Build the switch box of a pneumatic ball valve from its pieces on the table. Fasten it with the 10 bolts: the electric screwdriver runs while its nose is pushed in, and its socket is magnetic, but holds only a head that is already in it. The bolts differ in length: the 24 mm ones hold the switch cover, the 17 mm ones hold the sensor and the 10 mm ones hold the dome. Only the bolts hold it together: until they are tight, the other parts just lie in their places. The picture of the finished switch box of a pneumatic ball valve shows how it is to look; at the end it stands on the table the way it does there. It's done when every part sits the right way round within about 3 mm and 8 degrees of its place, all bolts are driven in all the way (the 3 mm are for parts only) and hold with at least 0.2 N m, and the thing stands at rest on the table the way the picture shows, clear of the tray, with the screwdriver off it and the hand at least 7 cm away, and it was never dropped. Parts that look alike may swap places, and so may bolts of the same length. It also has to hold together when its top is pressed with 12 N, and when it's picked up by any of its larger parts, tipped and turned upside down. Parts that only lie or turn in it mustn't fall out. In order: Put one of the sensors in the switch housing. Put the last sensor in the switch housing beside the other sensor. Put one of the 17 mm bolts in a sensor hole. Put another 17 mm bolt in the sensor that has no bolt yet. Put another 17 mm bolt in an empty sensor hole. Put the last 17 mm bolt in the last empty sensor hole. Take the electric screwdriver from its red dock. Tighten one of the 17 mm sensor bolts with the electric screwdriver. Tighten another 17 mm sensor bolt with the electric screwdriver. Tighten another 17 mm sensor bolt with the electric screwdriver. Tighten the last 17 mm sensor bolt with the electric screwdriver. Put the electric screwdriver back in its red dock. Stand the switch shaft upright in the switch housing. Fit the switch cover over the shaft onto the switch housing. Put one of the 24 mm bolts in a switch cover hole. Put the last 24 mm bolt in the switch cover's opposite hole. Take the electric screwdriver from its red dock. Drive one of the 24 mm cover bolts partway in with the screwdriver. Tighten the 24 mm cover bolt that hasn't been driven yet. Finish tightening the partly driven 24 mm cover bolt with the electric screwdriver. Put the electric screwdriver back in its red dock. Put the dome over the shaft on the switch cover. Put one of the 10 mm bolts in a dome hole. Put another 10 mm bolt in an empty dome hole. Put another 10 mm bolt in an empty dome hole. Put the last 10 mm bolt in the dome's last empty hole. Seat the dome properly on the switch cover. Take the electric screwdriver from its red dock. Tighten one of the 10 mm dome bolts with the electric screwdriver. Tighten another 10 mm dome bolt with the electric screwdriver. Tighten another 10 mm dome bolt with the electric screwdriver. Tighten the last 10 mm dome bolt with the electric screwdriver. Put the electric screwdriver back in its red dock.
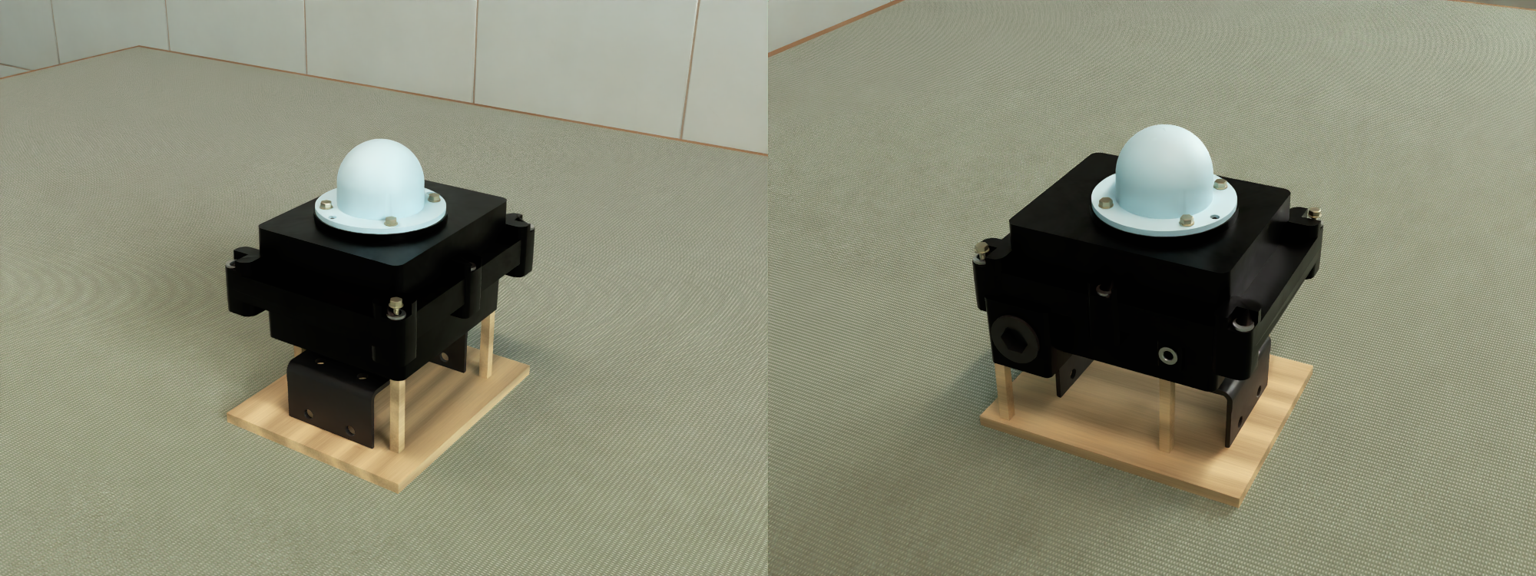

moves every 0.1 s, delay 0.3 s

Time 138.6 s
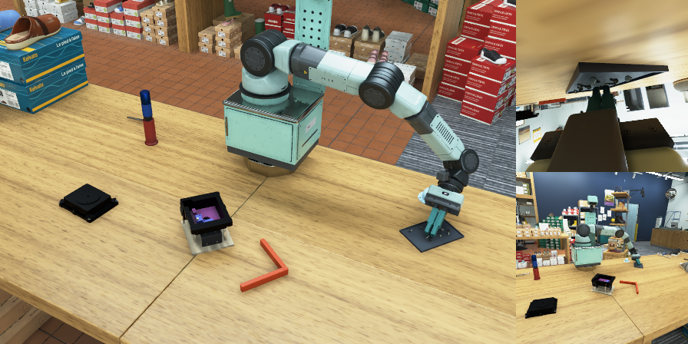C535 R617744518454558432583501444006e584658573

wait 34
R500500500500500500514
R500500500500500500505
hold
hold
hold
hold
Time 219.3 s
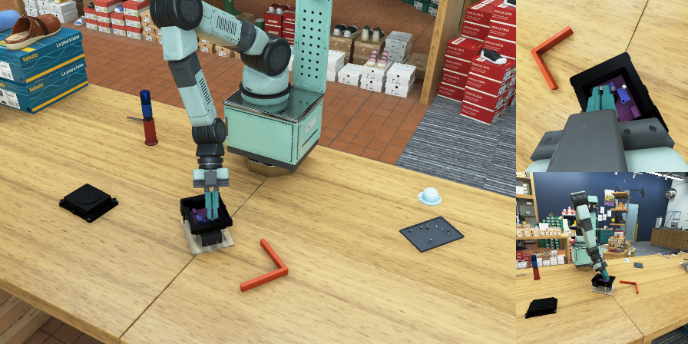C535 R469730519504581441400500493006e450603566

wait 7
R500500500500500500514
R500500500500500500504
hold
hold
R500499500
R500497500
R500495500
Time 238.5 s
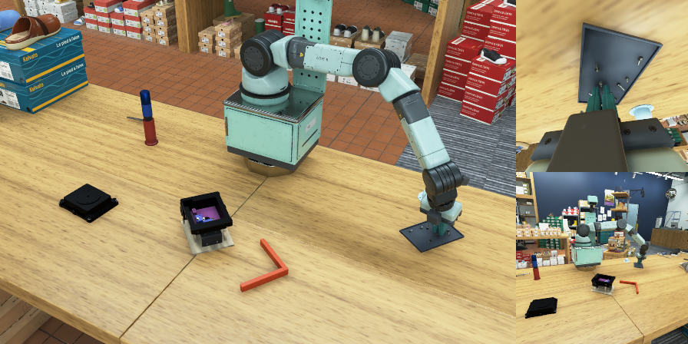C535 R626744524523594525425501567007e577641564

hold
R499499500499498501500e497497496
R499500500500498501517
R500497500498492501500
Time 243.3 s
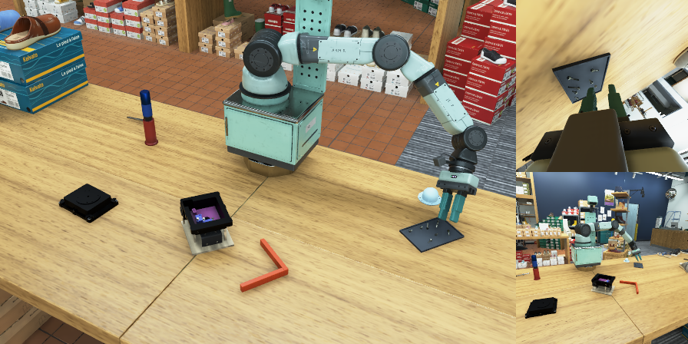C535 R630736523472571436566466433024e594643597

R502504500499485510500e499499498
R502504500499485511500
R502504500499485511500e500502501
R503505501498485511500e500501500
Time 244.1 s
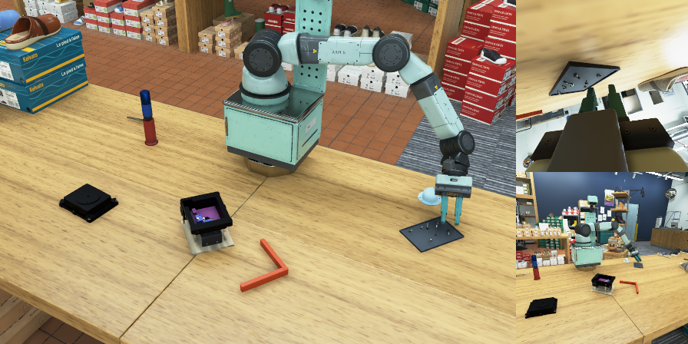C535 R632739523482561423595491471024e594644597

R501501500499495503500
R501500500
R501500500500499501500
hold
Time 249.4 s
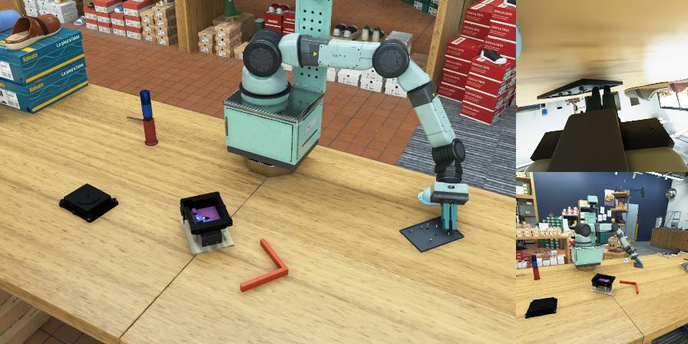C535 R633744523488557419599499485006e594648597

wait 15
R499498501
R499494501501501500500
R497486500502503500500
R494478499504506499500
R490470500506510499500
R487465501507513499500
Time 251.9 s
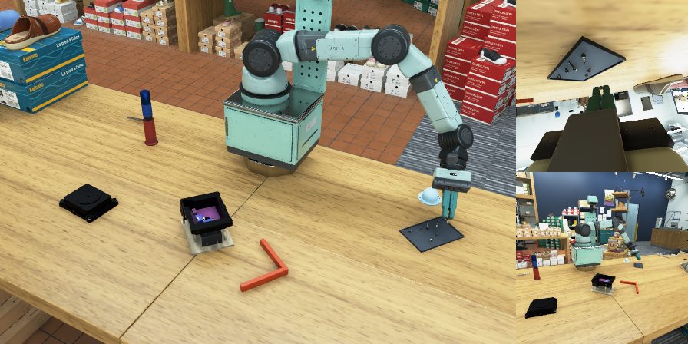C535 R628729523477565428595499469006e590630591

R471479496508516496500
R465488495508516495500
R459495495507517495500
R457500496507517495500
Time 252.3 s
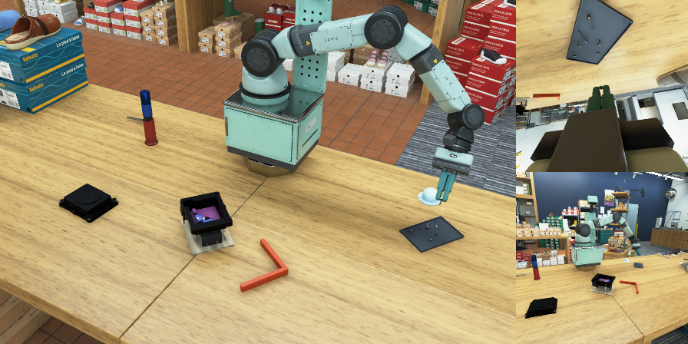C535 R619715523466575443585499447006e582618584

R457502497506516494500
R457501497506516493500
R455501497506517493500
R457501497506516493500
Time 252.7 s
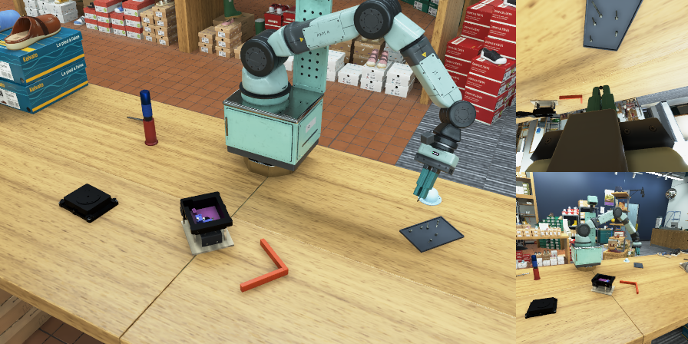C535 R601713521460583460570499428006e573609577

R455501497505516493500
R456501497504517492500
R458501498504516492500
R457501498504516492500
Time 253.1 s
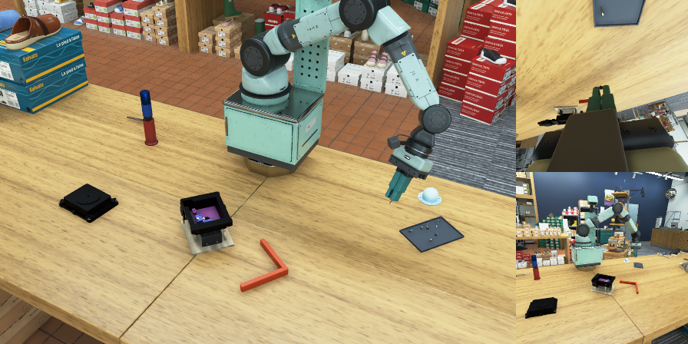C535 R582714519462590477550499413006e561601569

R457501500503516492500
R457500501502516492500
R456501501501516492500e469487493
R458501501501516491500
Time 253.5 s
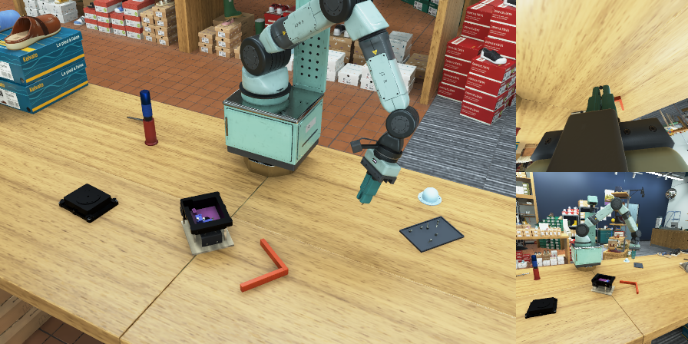C535 R566714519468594489531500405006e551596565

R458501501501516491500
R459500500501516491500
R458500500500517491500
R460500500499516492500
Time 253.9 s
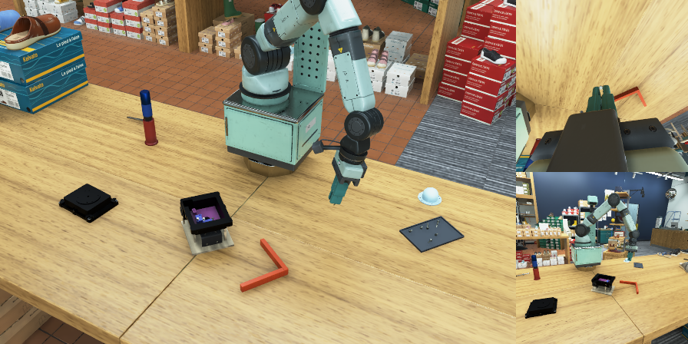C535 R545715519480598498504499400006e534589560

R459501501498516492500
R460501502498516492500
R460500502497516491500
R460500502497516492500
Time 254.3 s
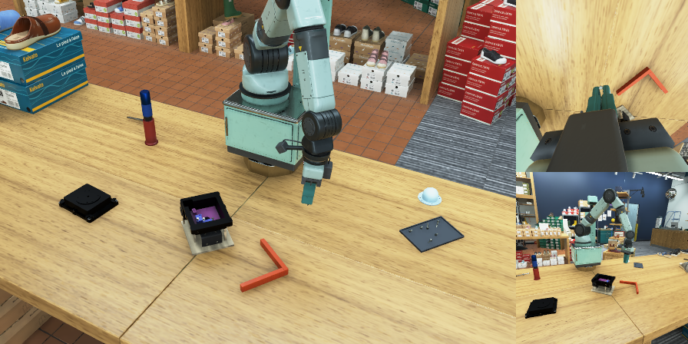C535 R528715519493600501479499402006e516586558

R460500503497516492500
R461500503496516492500
R460499503495516492500
R458499503495516493500
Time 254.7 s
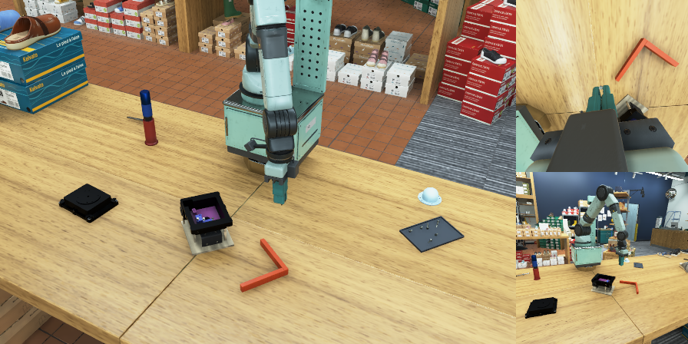C535 R512715520504600498459499409006e502585559

R459499503494516493500
R460500504494516493500
R461500504494516494500
R461500504494516494500
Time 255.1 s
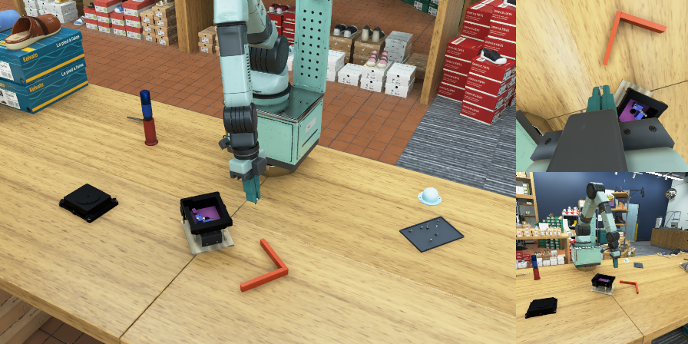C535 R492715521515598487436500423006e477584566

R461500503493516495500
R460501504493516495500
R465506505492515496500
R472512505492514496500
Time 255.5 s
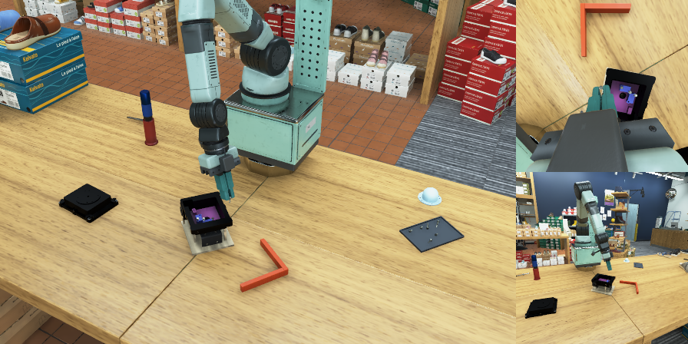C535 R475715523519595474419500441006e458587577

R481518505494512497500
R488521504496510498500
R495520503497506499500
R498516502
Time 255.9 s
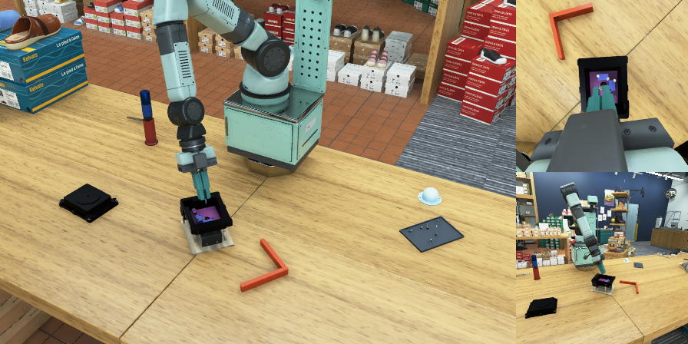C535 R463717525518591461409500458006e445593586

R500511501
R500506500
R500502500500501500500
hold
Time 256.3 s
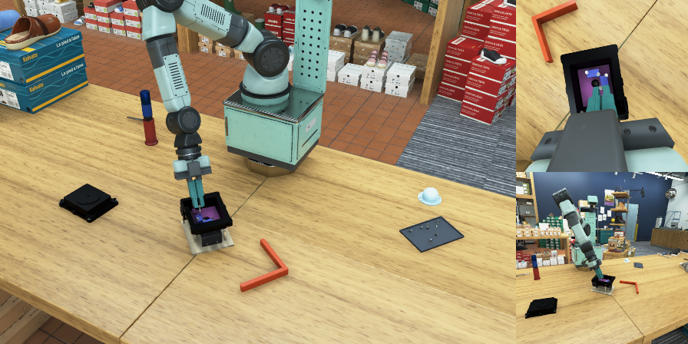C535 R459726526516588456406500467006e436603587

hold
hold
hold
hold
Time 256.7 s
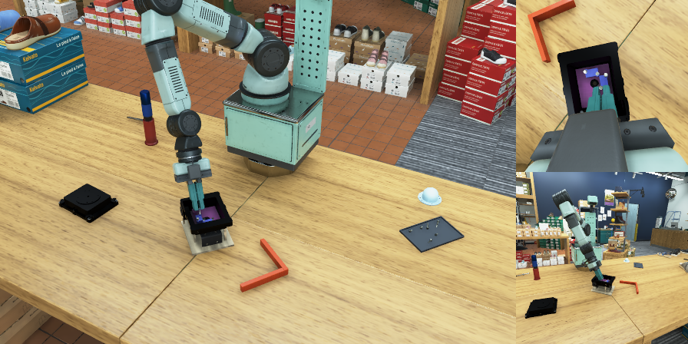C535 R459727526516588456405500467006e436603587

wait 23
R500501501
R500502501
hold
R500501500
R500501500
hold
hold
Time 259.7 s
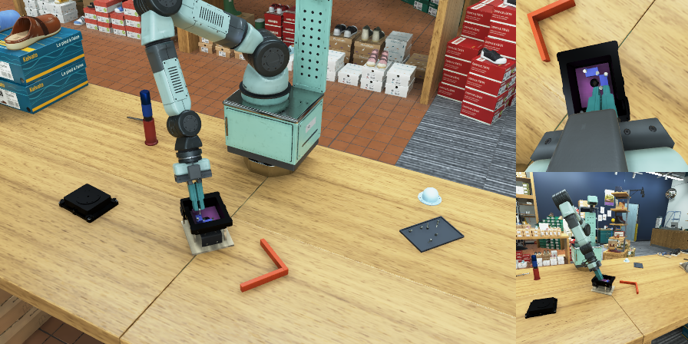C535 R459728526516588456405500467006e435603587

hold
R500501499
R500502499
R500502500
R500502500
R500503500
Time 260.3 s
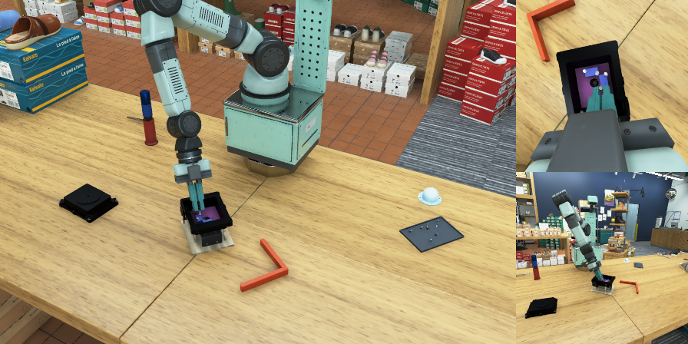C535 R459728526516588456405500467006e435604587

R500503500
R500500500
hold
hold
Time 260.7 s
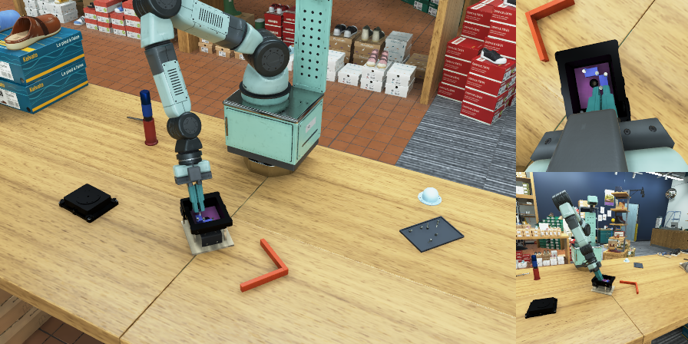C535 R459729526515588456405500467006e435605586

hold
hold
hold
hold
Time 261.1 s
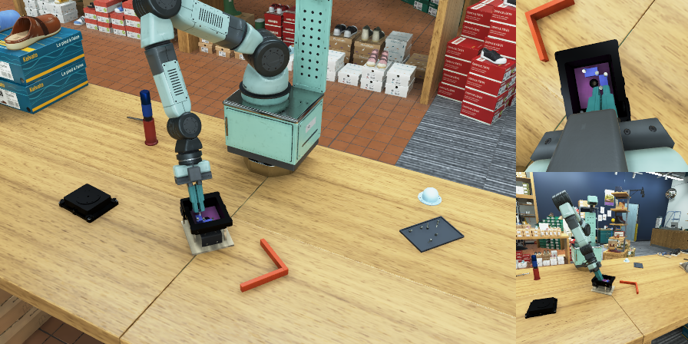C535 R459729526516588456405500467006e435605586

hold
hold
hold
hold
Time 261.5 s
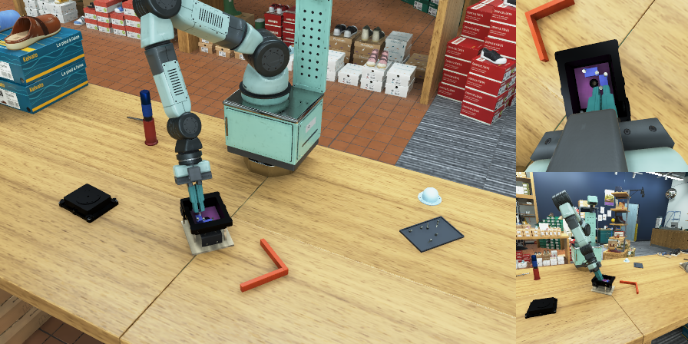C535 R459729526516588456405500467006e435605586

hold
hold
hold
hold
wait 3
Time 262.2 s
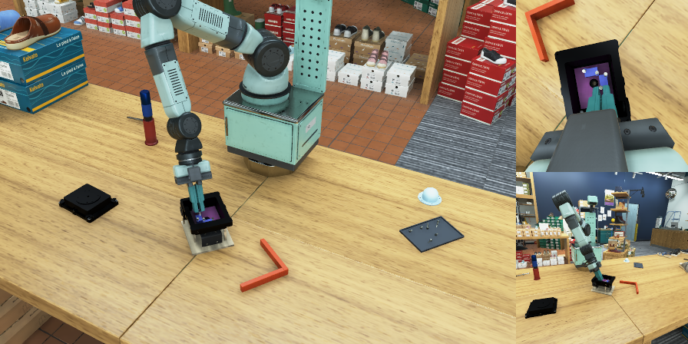C535 R459729526516588456405500467006e435605586

hold
hold
hold
hold
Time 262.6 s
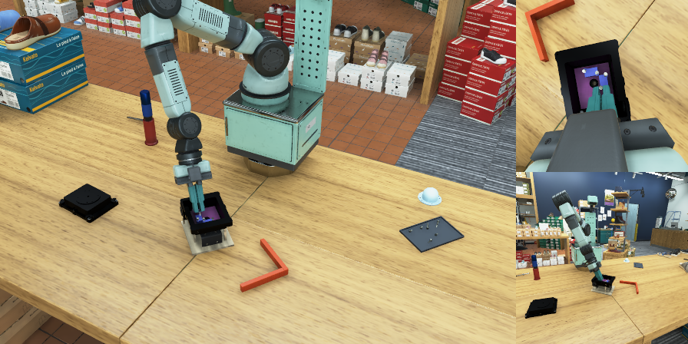C535 R459729526516588456405500467006e435605586

hold
hold
hold
hold
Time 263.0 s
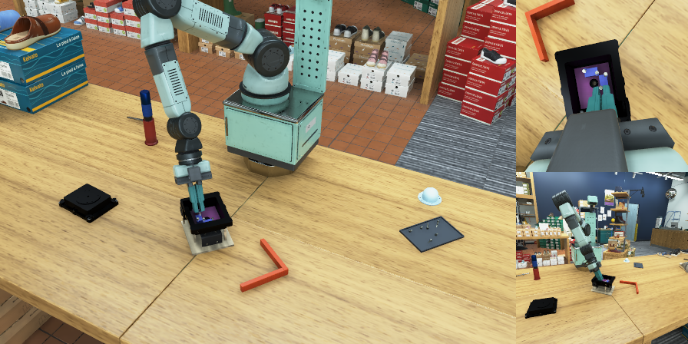C535 R459729526516588456405500467006e435605586

hold
hold
hold
hold
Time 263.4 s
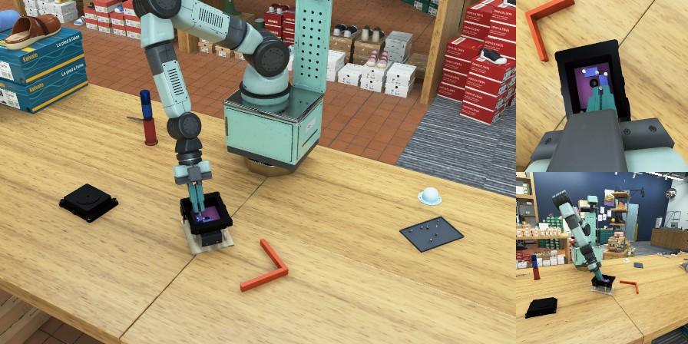C535 R459729526516588456405500467006e435605586

hold
hold
hold
hold
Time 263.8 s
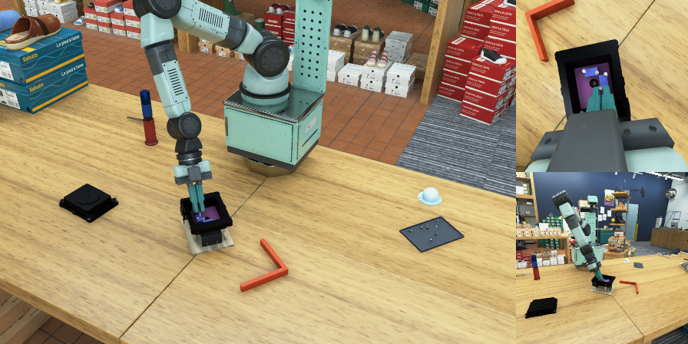C535 R459729526516588456405500467006e435605586

hold
hold
hold
hold
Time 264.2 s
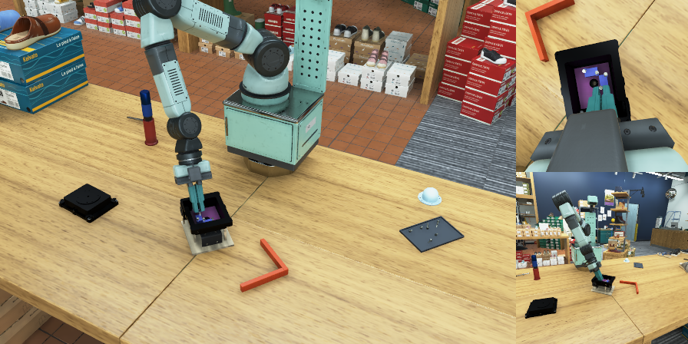C535 R459729526516588456405500467006e435605586

hold
hold
hold
hold
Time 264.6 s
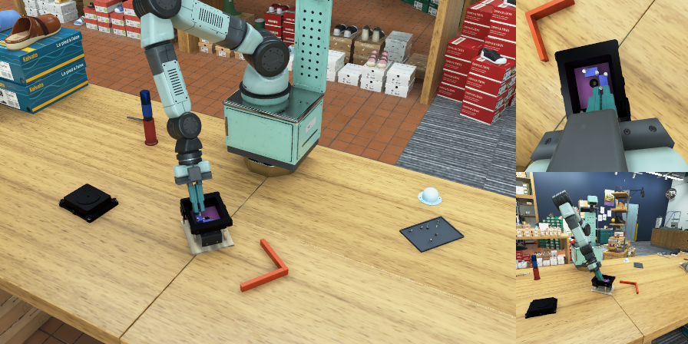C535 R459729526516588456405500467006e435605586

hold
hold
hold
hold
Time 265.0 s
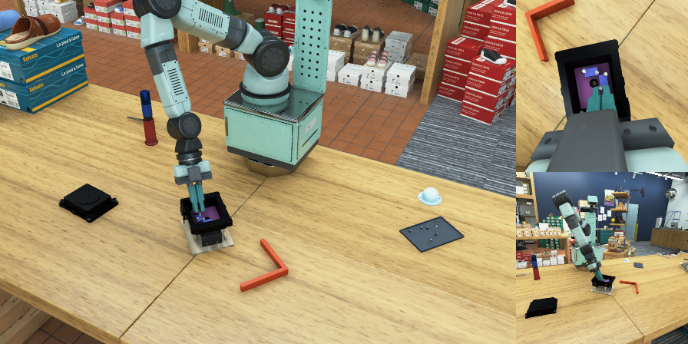C535 R459729526516588456405500467006e435605586

hold
hold
hold
hold
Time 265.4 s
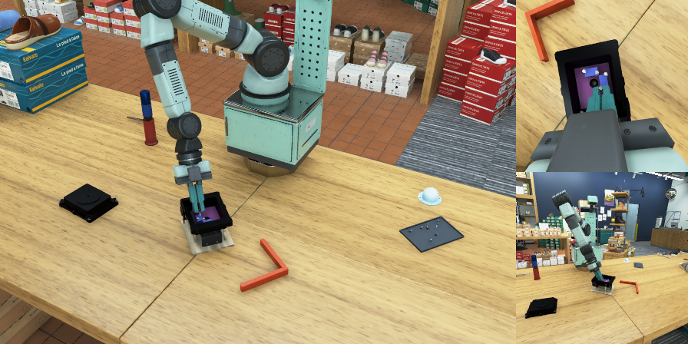C535 R459729526516588456405500467006e435605586

hold
hold
hold
hold
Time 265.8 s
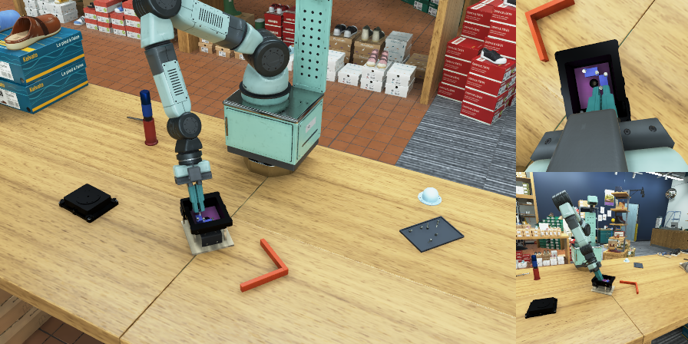C535 R459729526516588456405500467006e435605586

hold
hold
hold
hold
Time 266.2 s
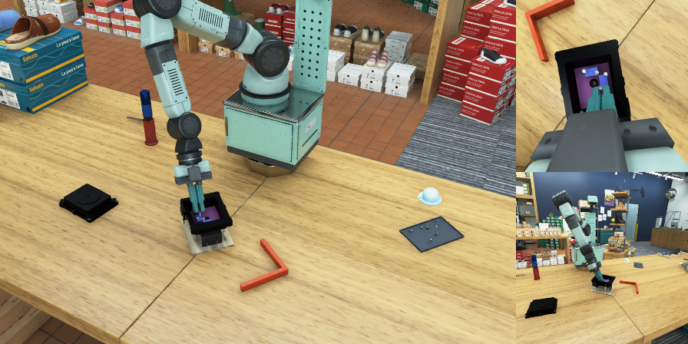C535 R459729526516588456405500467006e435605586

hold
hold
hold
hold
